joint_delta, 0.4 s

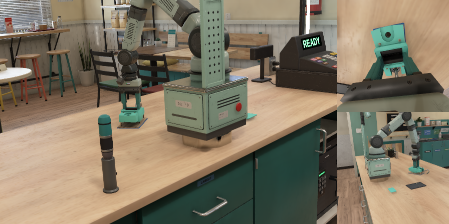R joints 2 47 8 116 -19 18 80, 425 6 80, 0 0 -100, 84 54 0, 53. Camera -1038 1251 552, 68 -69 -26, -72 -69 -5

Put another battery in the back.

R498500498500500500501514
